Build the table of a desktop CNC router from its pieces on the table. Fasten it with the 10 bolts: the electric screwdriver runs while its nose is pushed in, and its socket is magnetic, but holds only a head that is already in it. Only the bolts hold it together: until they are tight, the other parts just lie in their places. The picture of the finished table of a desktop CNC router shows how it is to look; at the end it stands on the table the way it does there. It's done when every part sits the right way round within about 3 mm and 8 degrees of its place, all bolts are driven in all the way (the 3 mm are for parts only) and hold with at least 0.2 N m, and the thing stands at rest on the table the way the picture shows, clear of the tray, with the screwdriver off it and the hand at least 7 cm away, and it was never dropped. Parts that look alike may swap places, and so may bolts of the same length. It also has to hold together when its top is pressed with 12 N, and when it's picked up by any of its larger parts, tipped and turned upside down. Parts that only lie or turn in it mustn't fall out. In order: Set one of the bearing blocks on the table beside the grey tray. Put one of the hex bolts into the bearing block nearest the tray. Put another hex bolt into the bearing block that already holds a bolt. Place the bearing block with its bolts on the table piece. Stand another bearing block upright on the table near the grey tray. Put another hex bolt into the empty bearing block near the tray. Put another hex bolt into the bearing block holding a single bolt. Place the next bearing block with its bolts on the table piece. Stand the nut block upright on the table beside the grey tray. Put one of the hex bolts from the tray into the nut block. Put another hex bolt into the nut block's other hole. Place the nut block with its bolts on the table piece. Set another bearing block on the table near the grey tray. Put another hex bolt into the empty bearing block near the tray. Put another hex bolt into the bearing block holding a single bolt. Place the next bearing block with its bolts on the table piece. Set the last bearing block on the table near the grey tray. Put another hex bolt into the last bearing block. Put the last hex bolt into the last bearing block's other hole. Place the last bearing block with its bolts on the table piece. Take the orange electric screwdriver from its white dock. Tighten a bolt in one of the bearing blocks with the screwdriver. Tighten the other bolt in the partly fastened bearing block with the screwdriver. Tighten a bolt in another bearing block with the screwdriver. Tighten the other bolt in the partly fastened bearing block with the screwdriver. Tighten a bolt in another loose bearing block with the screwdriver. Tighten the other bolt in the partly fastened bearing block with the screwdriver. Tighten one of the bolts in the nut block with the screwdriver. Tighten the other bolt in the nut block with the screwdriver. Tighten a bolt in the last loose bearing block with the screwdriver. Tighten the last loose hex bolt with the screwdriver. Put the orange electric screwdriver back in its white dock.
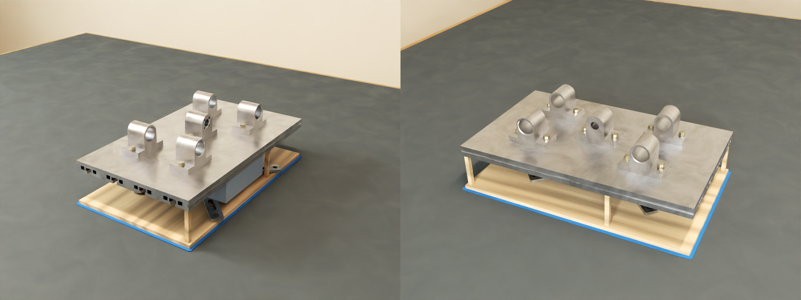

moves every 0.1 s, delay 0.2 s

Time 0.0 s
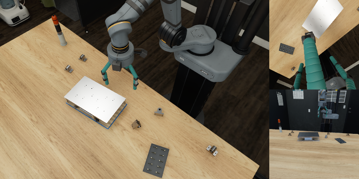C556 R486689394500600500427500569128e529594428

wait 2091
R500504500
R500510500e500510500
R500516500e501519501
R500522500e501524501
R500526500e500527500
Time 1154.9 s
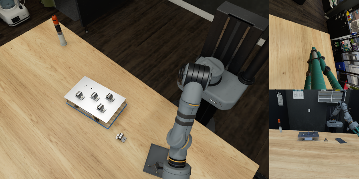C556 R530735269495559419507420441017e548649366

R482502518502495484500
R485502516506496484500
R484503518507496483500
R481504524507494482500
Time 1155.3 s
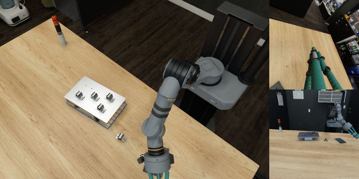C556 R522735277514558420492420441017e535652372

R477506534508491483500
R476509541509488486500
R480514544511486490500
R484519544514484495500
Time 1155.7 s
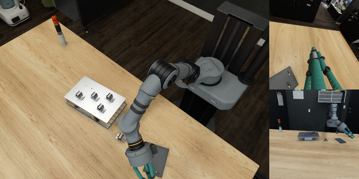C556 R514738292538560430482431430017e521659376

R493526540516483499500
R501533535518483502500
R507533529517485503500
R509530524516488504500
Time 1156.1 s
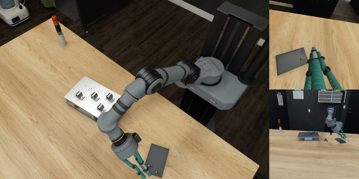C556 R510748310555572458499450413017e512671374

R509523519512491503500
R507515513508494502500
R505510508505496501500
R503506504503498501500
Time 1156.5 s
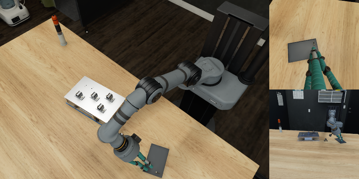C556 R514759319557580480513467406017e513676369

R501503501
R501501500501500500500
hold
hold
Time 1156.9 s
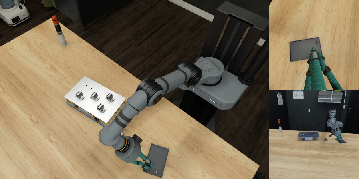C556 R514760321556581484514471406017e514677368

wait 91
R500502500
R501504500500499500500
R502505500
R502506500
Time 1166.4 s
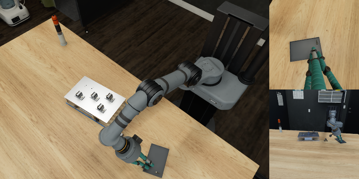C556 R515761320557581484514471405017e514677367

R501505500
R500504500500500500497
R499503500
R499502500
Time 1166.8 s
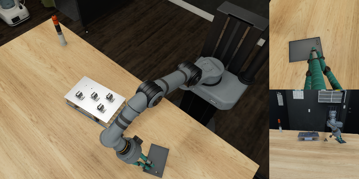C556 R515763320557581484515471406017e513678367

hold
R500501500500500500496
hold
hold
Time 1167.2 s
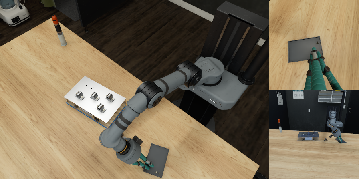C556 R515764320557581484515471406013e513679367

R500501500
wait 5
Re502497497
hold
hold
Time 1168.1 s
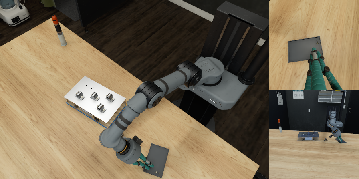C556 R515764320557581484515470406012e513679366

hold
R500501500500500500500
hold
hold
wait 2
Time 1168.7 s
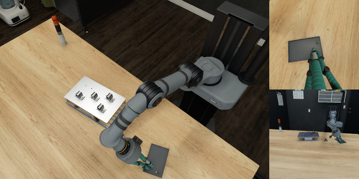C556 R515764320557581484515470406012e513678366

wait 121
R501500500
R500492500
R500480499
R500464499
R501453500
R500448501
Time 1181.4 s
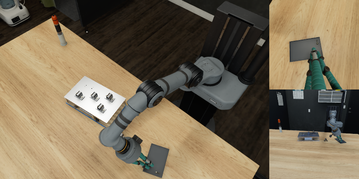C556 R515758320557581484515470406012e515673367

R499447501
R500453501
R502464500
R501479500
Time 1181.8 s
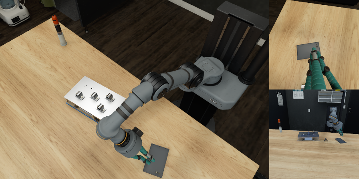C556 R515738320556581484515470406012e518666369

hold
hold
hold
hold
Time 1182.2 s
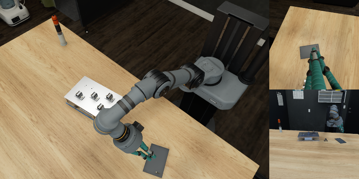C556 R515728320556581484515471406012e519665369

hold
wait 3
B500498500
B500491500
B500481500
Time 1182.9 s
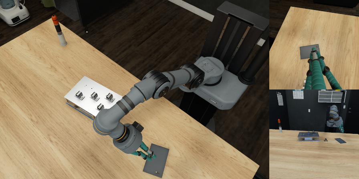C556 R515728320557581484515470406012e519665369

B500470500
B500460500
B499451499
B499445499
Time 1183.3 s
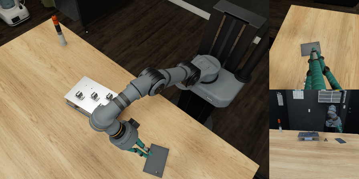C556 R508728327557581484515471406012e510665378

B500440500
B500436500
B500434499
B500434499
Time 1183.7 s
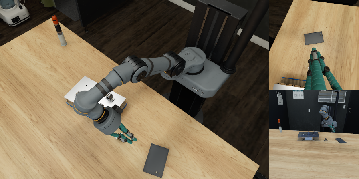C556 R490728344557581484515470406012e491665396

B499436500
B499440500
B500445500
B500451499
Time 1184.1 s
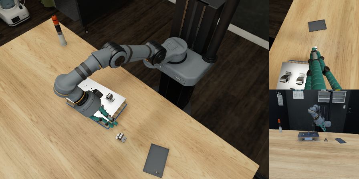C556 R468728365557581484515470406012e470665415

B500459499
B500469500
B500479500
B500489500
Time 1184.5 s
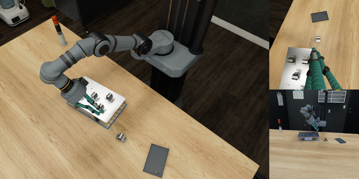C556 R453728379557580483515470406012e457665428

hold
hold
hold
hold
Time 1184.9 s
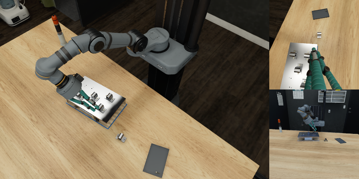C556 R450728381557581484515470406012e455665430

hold
hold
hold
hold
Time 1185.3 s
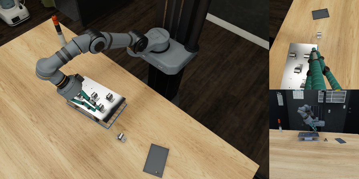C556 R451728381557581484515470406012e455665430

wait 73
R499500498499500500500
R498500496498501500500
R496501493497502499500
R495501490495503498500
R494501487493504498500
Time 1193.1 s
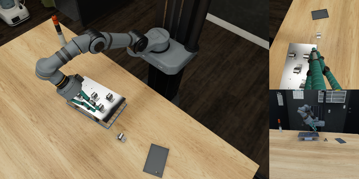C556 R450728380557580482514469406012e454665430

R493501484491506497500
R492502481489508496500
R491503477488510494500
R491503473485515492500
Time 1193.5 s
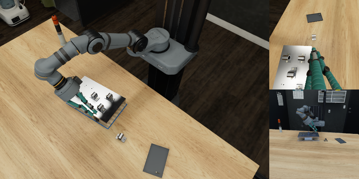C556 R447729374558575469506458410012e451668432

R491504471484519491500
R491504475486521492500
R493504478488522493500
R497503482491522496500
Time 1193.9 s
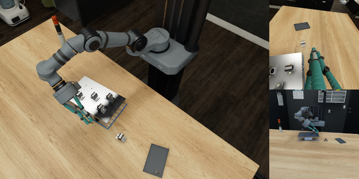C556 R443730362556558440480440423012e449666437

R500502484495522500500
R502502485499522505500
R504503487502521510500
R507504489506518517500
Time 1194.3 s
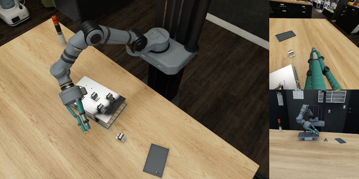C556 R442732355538547420457433440012e453660438

R510504491510515524500
R514503494514511527500
R516503499518507528500
R519503504521503526500
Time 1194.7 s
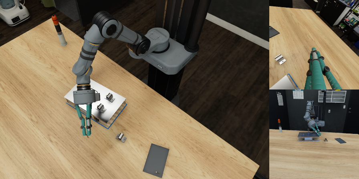C556 R445733350497560420460426446012e479643434

R522504508523501523500
R524504511523500518500
R523503513521500512500
R520501514519500507500
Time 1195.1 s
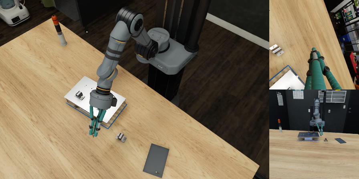C556 R454735353470576442483436425012e503637429

R521501518518499502500
R528503524518499496500
R533503528518500493500
R532502528516500490500
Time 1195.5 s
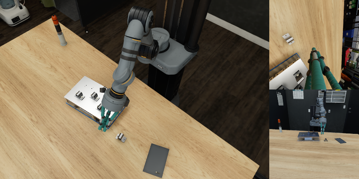C556 R462736359463585463488456411012e506636430

R529502525512500489500
R525501523509501489500
R522500521507501490500
R518499518506501491500
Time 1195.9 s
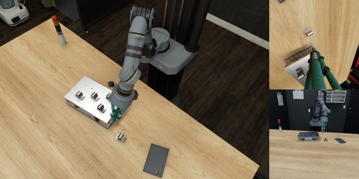C556 R477738374477596486483482403012e508635433

R515500516505502492500
R512501514504502494500
R511501514503501494500
R511501513503501495500
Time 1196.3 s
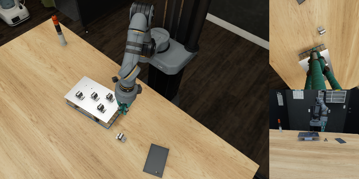C556 R486738382490599495479492402012e507634435

R510501512503501495500
R508501510502501496500
R507501509502501497500
R505501506501500498500
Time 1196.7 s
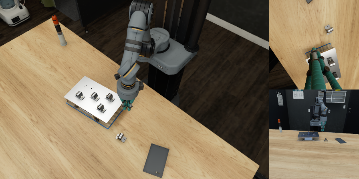C556 R490738387496600498478498402012e507634437

R503501503501500498500
hold
hold
hold
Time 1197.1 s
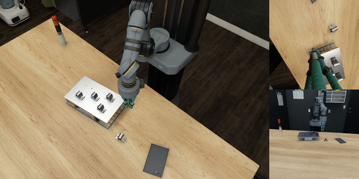C556 R492738390500600500477500403012e506634438

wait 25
R500500499
R500501497501499501500
R499503491503498502500
R499506485504496503500
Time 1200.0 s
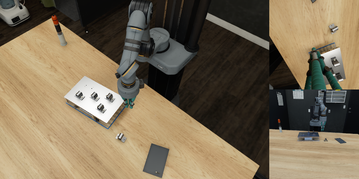C556 R492738390500600501477501403012e506634437

R497509474508492507500
R497511464511488512500
R497511457513487517500
R497510456513487520500
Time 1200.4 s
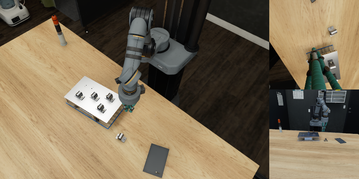C556 R491741383494600508484507402012e507638427

R497512458512490523500
R497516461510493524500
R498523466508495523500
R498529472507497521500
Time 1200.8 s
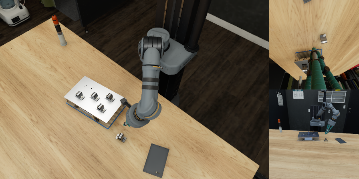C556 R490746363462589526497527404012e522660395

R498528481504499515500
R497524490501500509500
R496515497
R498508500
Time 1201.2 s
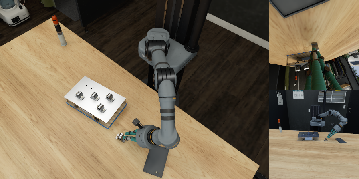C556 R489758353440573533491535407012e532682382

hold
hold
hold
hold
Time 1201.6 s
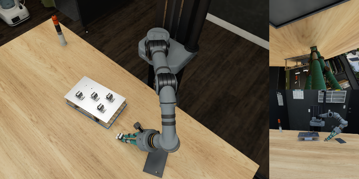C556 R488761353439572532491534406012e532683382

hold
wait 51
R500500500501500501500
R500500500501500502500
hold
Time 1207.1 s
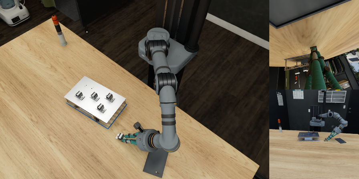C556 R488761353439572532491534406012e532683382

hold
R500500500
hold
hold
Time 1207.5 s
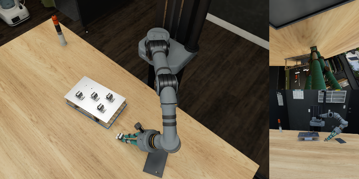C556 R488761353437571533490535407012e532684382

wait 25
R499500500500500499500
R499500500500501498500
hold
hold
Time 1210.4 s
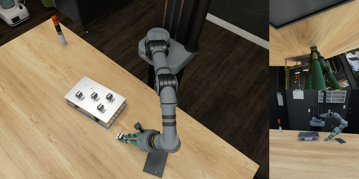C556 R488761353439572533490535407012e532684382

hold
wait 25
R500501500
R500504500
R500506500
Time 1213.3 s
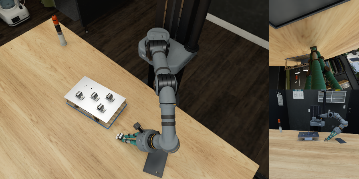C556 R488761353439572533490535407012e532684382

R500505500
R500503500
hold
hold
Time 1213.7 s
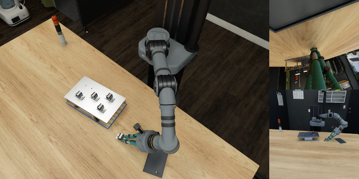C556 R488763353439572533490535407012e532686381

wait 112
R500500500500500500504
hold
R500499500
R500499499
